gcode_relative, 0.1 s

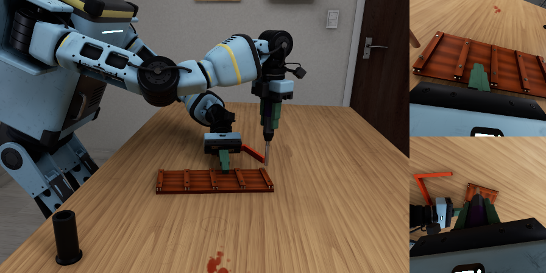R 648 -158 165, 1 0 -100, 64 -77 0, 30. L 532 -165 23, 17 -85 -50, -98 -19 -1, 0. Base. Camera 581 -1079 431, -11 94 -32, 99 12 1

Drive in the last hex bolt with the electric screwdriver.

T1 G91 G1 X0.0 Y2.6 Z-1.0 A0.0 B0.0 C0.0 S0.0
T2 G91 G1 X0.0 Y0.0 Z0.0 A0.0 B0.0 C0.0 S0.1
